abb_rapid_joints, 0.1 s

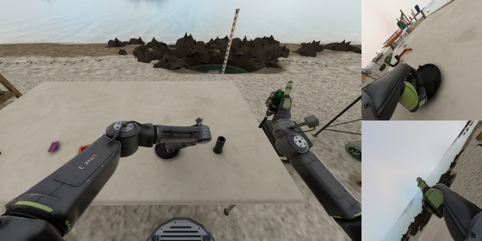R joints 3 49 -5 115 140 26 -6, 552 -345 303, 82 54 19, 52 -84 16, 0, tips 66 95 80, 22 45 81, 5 36 71, -11 33 68, -29 47 75. L joints 72 -5 -104 67 56 -116 152, 473 45 11, 4 19 -98, -20 -96 -20, 0, tips 17 -35 106, 19 -55 108, 7 -44 63, -10 -41 57, -21 -40 52. Torso joints 379. Base. Head 0 45. Camera 104 -3 590, 71 0 -71, 0 -100 0
T_ROB_R: MoveAbsJ [3.1,49.1,-5.2,115.3,139.9,26.4,-6.5], vmax, fine, tool0;
T_ROB_R: g_MoveTo 0.0;
T_ROB_R: Set_thumb [65.8,94.7,79.9];
T_ROB_R: Set_index [21.6,44.6,80.9];
T_ROB_R: Set_middle [5.0,35.5,70.9];
T_ROB_R: Set_ring [-11.0,32.8,67.9];
T_ROB_R: Set_little [-28.9,47.0,75.4];
T_ROB_L: MoveAbsJ [72.2,-4.5,-103.6,66.6,55.9,-115.5,151.9], vmax, fine, tool0;
T_ROB_L: g_MoveTo 0.0;
T_ROB_L: Set_thumb [16.9,-35.1,106.3];
T_ROB_L: Set_index [18.7,-54.8,108.0];
T_ROB_L: Set_middle [6.6,-44.3,63.4];
T_ROB_L: Set_ring [-10.0,-41.0,57.1];
T_ROB_L: Set_little [-21.3,-40.4,51.9];
Set_torso [378.9];
Set_base [0.0,0.0,0.0];
Set_head [0.0,45.0];

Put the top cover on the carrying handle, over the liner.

T_ROB_R: MoveAbsJ [2.8,48.9,-5.1,115.1,139.5,26.1,-6.4], vmax, fine, tool0;
T_ROB_R: Set_thumb [64.0,95.5,80.1];
T_ROB_R: Set_index [21.6,44.6,79.2];
T_ROB_R: Set_middle [4.8,36.4,69.3];
T_ROB_R: Set_ring [-11.2,33.8,66.5];
T_ROB_R: Set_little [-29.0,47.6,75.5];
T_ROB_L: MoveAbsJ [73.4,-4.2,-104.2,67.7,57.5,-115.7,152.4], vmax, fine, tool0;
T_ROB_L: Set_thumb [17.7,-41.0,103.7];
T_ROB_L: Set_index [19.7,-48.8,104.7];
T_ROB_L: Set_middle [6.6,-44.5,62.6];
T_ROB_L: Set_ring [-10.0,-42.0,56.1];
T_ROB_L: Set_little [-20.7,-40.3,51.8];
Set_torso [382.3];
Set_base [0.0,-0.1,0.0];
